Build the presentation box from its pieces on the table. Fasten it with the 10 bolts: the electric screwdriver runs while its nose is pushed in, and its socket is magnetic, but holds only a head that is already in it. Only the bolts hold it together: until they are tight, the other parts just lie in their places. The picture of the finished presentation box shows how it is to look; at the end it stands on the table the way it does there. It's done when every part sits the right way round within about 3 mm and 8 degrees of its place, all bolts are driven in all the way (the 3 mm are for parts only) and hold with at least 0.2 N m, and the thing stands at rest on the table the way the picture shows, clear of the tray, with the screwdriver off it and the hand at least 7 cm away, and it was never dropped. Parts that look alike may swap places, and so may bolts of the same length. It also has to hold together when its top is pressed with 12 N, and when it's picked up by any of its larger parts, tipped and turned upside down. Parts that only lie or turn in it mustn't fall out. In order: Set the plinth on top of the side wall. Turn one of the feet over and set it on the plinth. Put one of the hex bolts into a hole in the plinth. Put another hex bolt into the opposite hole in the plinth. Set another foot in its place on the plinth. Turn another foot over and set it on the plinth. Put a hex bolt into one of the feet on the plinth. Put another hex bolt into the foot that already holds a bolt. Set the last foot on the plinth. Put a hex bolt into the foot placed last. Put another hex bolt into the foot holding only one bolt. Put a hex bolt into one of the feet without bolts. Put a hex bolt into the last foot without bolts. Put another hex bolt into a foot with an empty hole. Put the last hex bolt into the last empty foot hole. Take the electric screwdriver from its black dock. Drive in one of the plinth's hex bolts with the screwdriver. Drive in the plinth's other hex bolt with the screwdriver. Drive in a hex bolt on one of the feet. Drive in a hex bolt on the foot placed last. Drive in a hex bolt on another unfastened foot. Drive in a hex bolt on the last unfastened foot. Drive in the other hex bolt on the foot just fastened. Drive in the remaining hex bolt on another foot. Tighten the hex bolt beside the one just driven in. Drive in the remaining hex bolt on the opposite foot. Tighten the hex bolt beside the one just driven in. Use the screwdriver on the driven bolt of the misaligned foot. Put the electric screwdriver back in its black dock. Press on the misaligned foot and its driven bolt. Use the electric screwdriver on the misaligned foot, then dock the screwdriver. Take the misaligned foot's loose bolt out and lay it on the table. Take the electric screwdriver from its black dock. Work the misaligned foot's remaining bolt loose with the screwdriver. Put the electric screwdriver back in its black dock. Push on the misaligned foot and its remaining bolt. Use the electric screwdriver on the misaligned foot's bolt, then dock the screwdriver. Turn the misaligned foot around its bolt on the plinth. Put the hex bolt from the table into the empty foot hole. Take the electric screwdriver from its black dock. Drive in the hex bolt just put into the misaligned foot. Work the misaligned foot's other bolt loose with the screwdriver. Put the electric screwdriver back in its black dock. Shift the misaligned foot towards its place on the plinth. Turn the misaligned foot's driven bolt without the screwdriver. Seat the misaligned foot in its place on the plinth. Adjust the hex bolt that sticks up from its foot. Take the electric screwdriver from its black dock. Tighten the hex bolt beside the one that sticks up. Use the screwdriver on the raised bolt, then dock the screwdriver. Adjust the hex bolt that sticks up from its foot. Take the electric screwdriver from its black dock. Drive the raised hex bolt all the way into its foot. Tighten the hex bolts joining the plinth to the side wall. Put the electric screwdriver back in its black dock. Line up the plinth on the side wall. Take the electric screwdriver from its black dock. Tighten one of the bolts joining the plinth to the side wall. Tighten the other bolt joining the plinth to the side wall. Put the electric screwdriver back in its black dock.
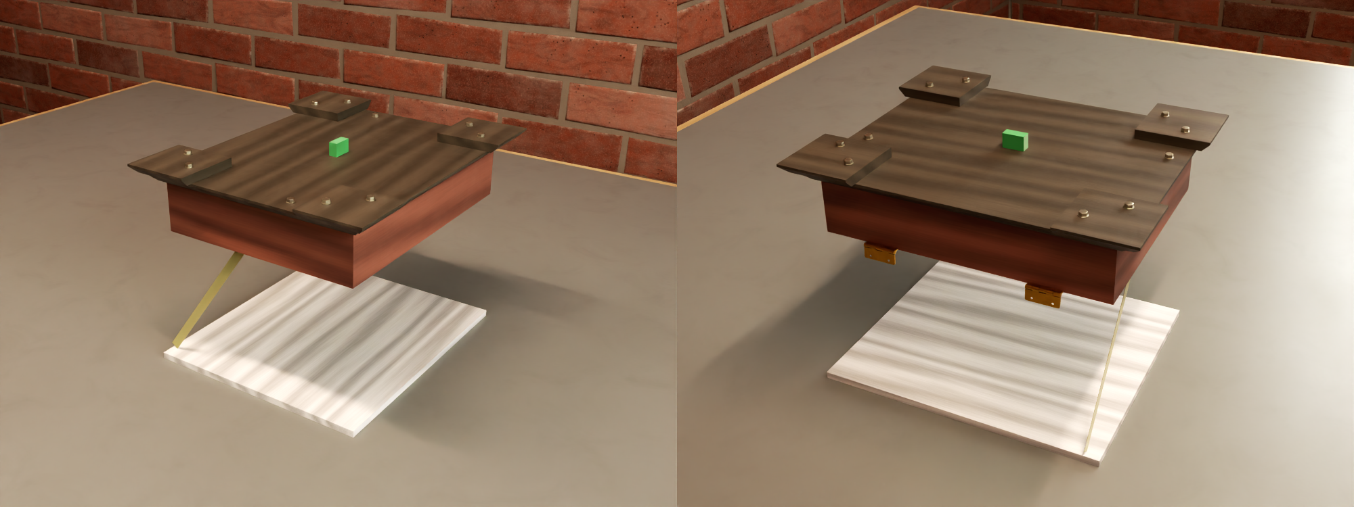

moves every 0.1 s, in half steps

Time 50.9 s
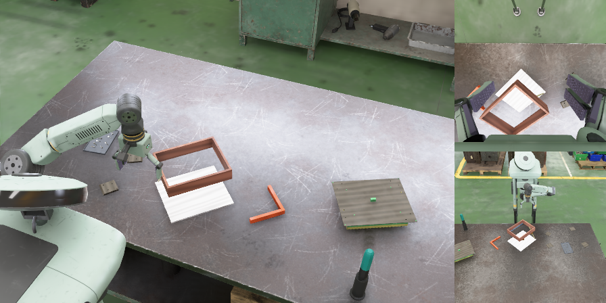C544 R428784529500600500408501539120e348761511

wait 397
R500496500
R500484500e500484500
R500468500e500468500
R500458500e498456500
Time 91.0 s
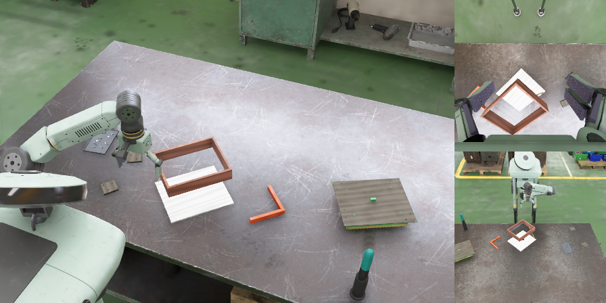C544 R428782529500600499408501539120e348758511

R500462500e498460500
R500474500
hold
hold
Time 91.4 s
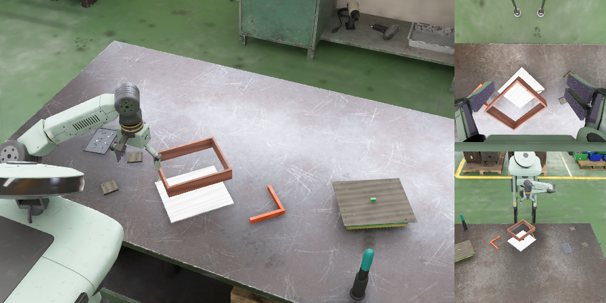C544 R428775529500600500408501539120e348752511

hold
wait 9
B501499500
B503495500
B507490500
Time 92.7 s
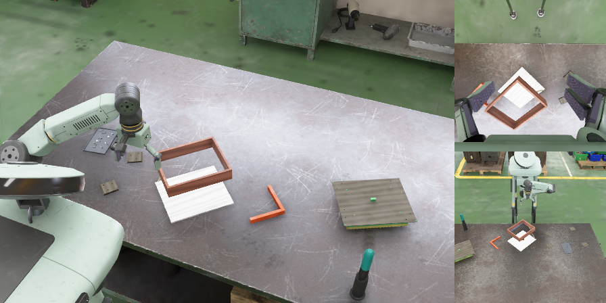C544 R428775529501600500408501539120e349752511

B511483500
B515477500
B518472500
B521468500
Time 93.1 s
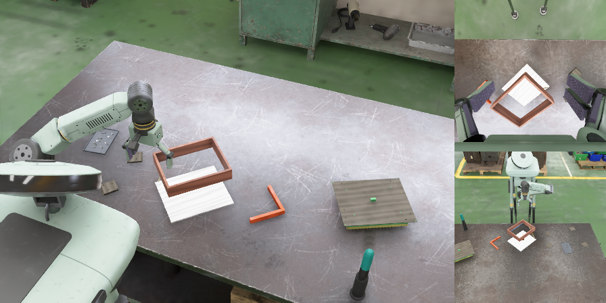C544 R438775531501600500408501539120e359752513

B523464500
B526460500
B527459500
B528457499
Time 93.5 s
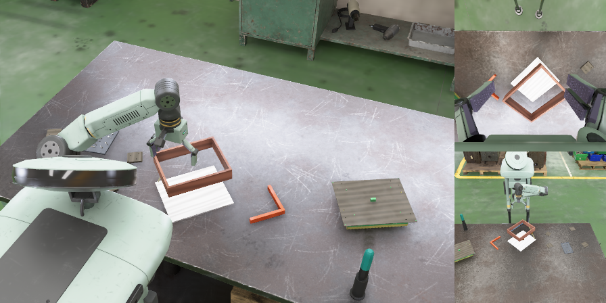C544 R457775534500600500408501539120e377752516

B528456500
B529456500
B528457500
B527459499
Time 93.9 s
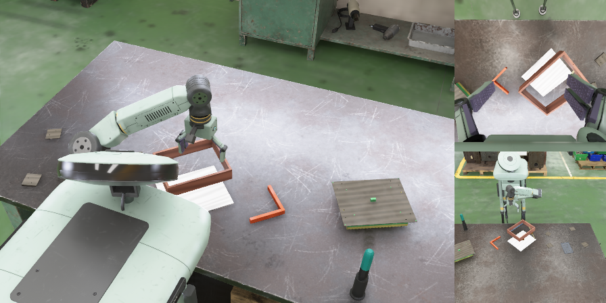C544 R476775538500600500408500539120e399752520

B525461500
B523464500
B520468500
B517474500
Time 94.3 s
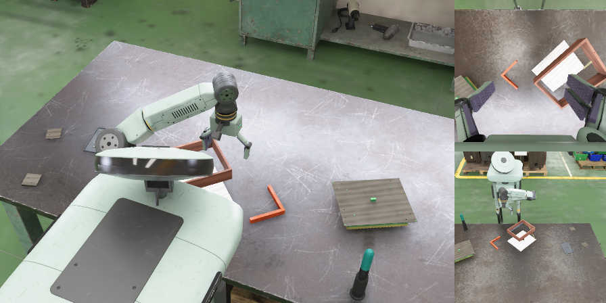C544 R496775541500600499408500539120e416752523

B514479500
B511484500
B506490500
hold
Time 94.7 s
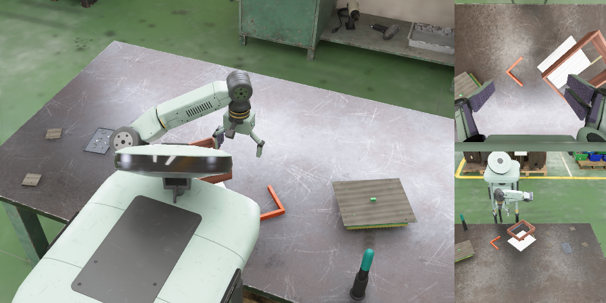C544 R505775543500600499408500539120e425752525

hold
hold
hold
hold
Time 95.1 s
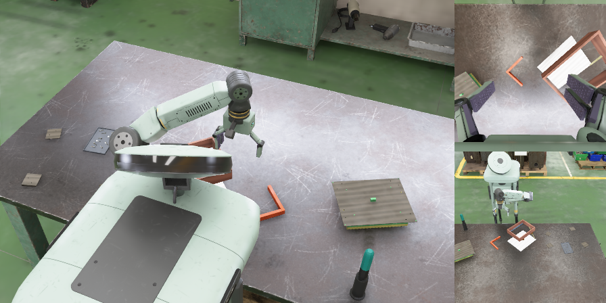C544 R504775543500600500408501539120e424752525

hold
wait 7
R504502501500498500460
R514508502500492500460
R531516503500484500460
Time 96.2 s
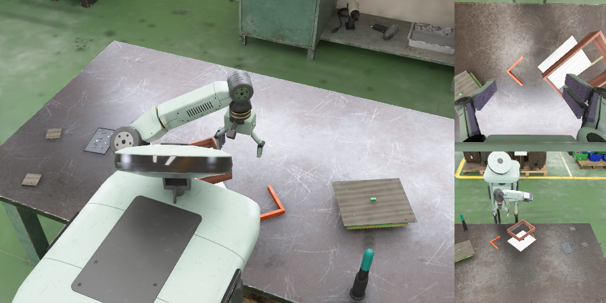C544 R506776543500600500407501537111e425752525

R549524504500476500460
R570532506500466500460
R585538508500458500460
R591542509500456500460e566484529
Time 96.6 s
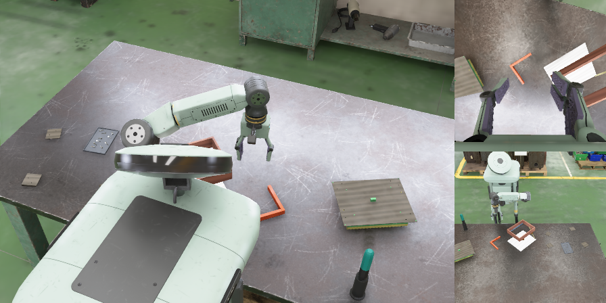C544 R516781544500600499402500519078e434748529

R595544510502454498460e574502540
R595544510502452498460e577516548
R597544508502452498467e581524547
R596544506502452498500
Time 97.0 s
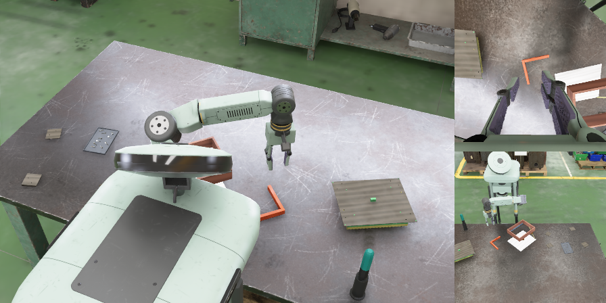C544 R538791545500600499402499481037e451749537

R597544508502452498500e587530536
R595540510502452498500
R599546509500452498500
R597544508500452500500
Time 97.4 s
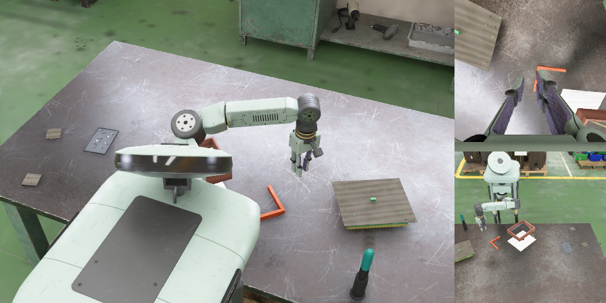C544 R558800547500600499413499450022e469753543

R597546508502452500500
R595546508502452498500
R595546510502452498500
R595544510502452498500
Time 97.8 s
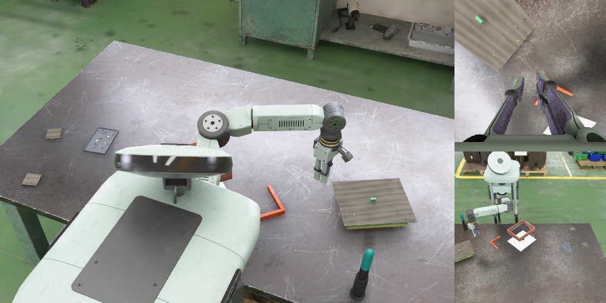C544 R577810548499600499435499424022e488755543

R597546510502452498500
R597546510502452498500
R597546510502452498500
R595542510502452498500
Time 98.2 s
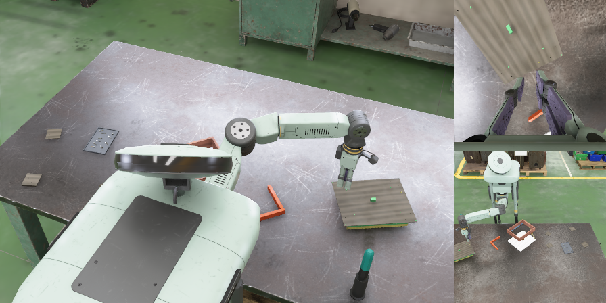C544 R597819550499600499465499407022e508761540

R595542508502452498500
R591542509502456500500
R581540508502460500500
R564530505502468498500
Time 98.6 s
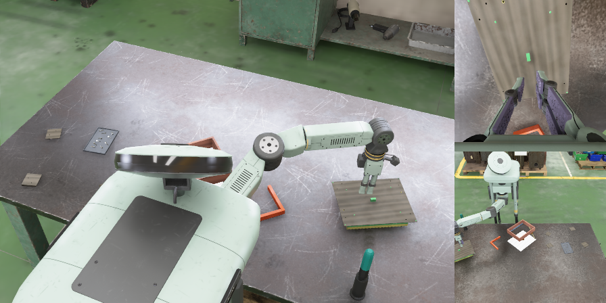C544 R615827551499600499495499400022e528769531

R545520504502478498500
R529512503502486498500
R513506502
hold
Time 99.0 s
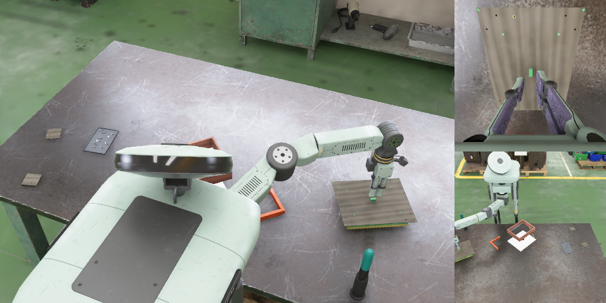C544 R622830552500600500507500400022e536772526

hold
R500500500500500500500
hold
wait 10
R500502500
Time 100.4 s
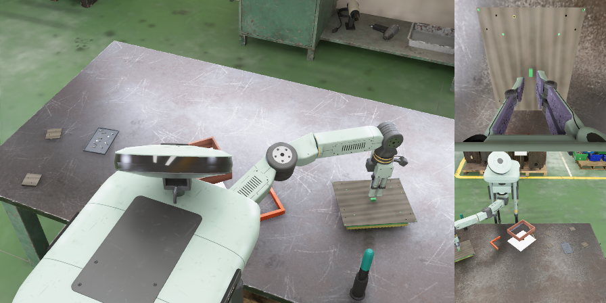C544 R622830552500600500507500400022e535772526

R502506500
R502514500
R504524499
R504532499
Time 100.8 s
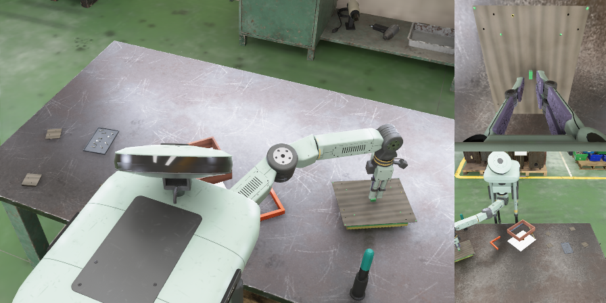C544 R623834552500600500507500400022e536774526

R504534499
R504530499
R504526497
R502522500
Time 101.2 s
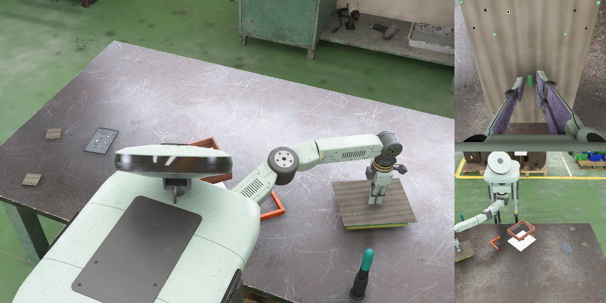C544 R623840551500600500507500400022e537777526

R500514500
R498508502
hold
R500502500
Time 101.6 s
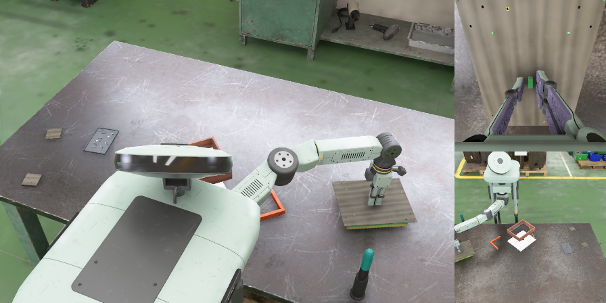C544 R623842552500600500507500400022e536778527

R502500500500500498485
hold
R500500500
hold
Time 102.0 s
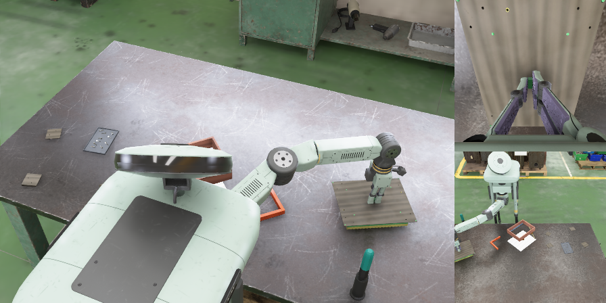C544 R623842552501600500507500400008e536778527

hold
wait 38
R500498500
R500492500
R498482500500498500500
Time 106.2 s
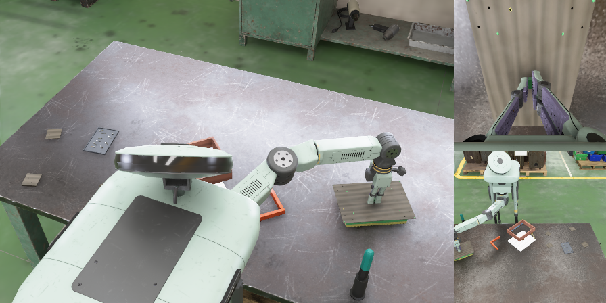C544 R623842552501600500507500400007e536778527

R488464502500492500500
R474448502500484500500
R454438504500472500500
R436436505500460500500
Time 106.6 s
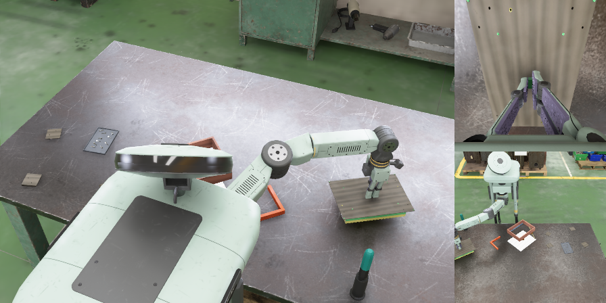C544 R618833552500600500518500402007e530772531

R419438510500448502500
R408440510498440502500
R404442510498436502500
R402442511498434502500e403456527
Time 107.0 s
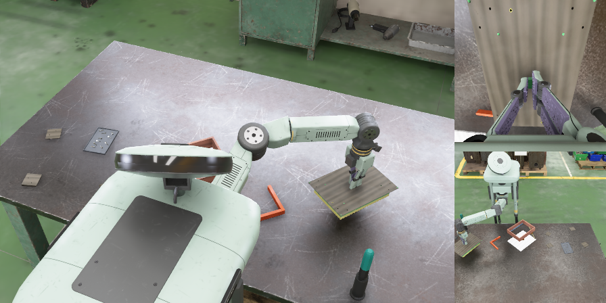C544 R601822554500600500555500417007e512760538

R402442509498434502500e405472524
R402444509498436502500e406488522
R400444511500436502500e407486514
R400444511500436502500e409490512
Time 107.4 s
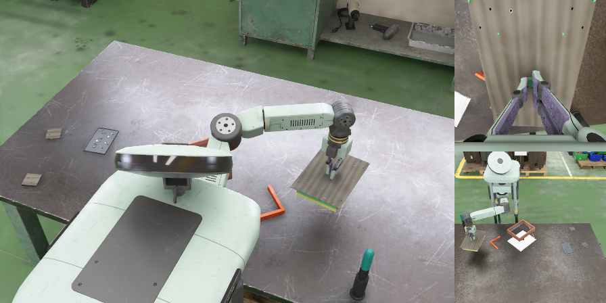C544 R581811556499600500587501450007e492756543

R400442511500434502500
R402444511498436502500e414476495
R400444511498434502500e416486494
R402446511500436502500
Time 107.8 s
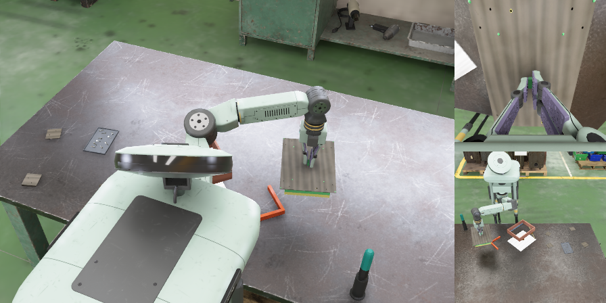C544 R563801558498600499599501488007e473752543

R402452511500436502500
R400458511500436502500e419476475
R396468510500436502500e418504482
R391478513501434504500
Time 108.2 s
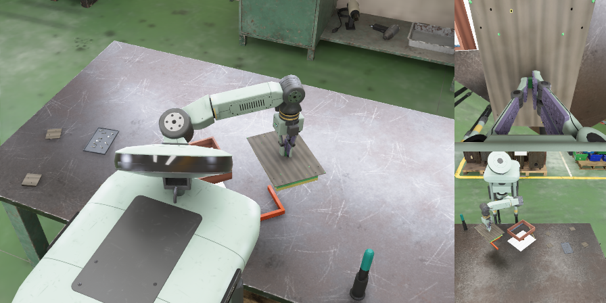C544 R540792561498600499592502539007e455749539

R391488513500436502500
R389494513500436502500e412490458
R388494511500436502500
R387494513501434504500
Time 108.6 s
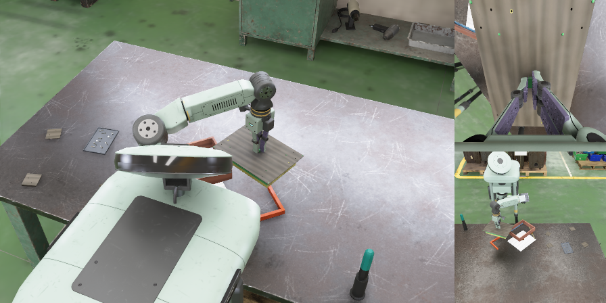C544 R517791564497600499565503576007e437748530

R388494511501434504500e425504452
R390496509501436504500e428522460
R388498509502436502500
R388496511503438504500
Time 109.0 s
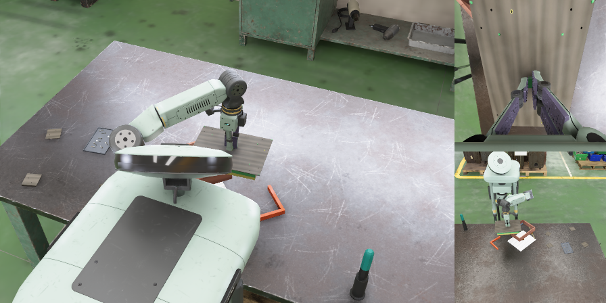C544 R497791566496600498530503596007e422750521

R390496511503436504500e445498442
R396498510501438504500e451510454
R404500510502444502500e457518463
R419502510502452502500
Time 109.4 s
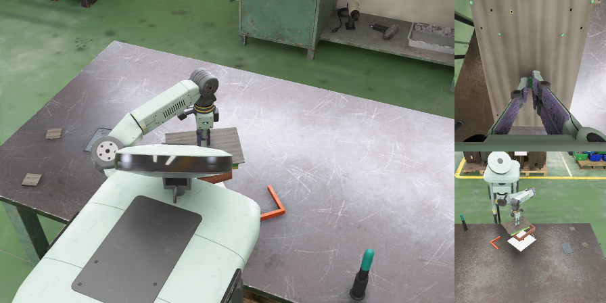C544 R473791569496600498480501598007e411751510

R440506506500466502500e478512475
R460510503500478502500
R482508503500490502500
R494504501
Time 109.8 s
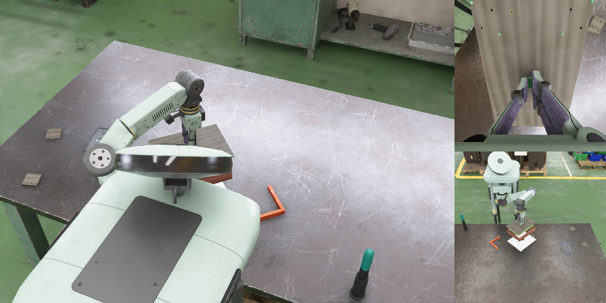C544 R463793570495600498462500593007e407753506

hold
hold
hold
R500496500
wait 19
R500494500496500501500
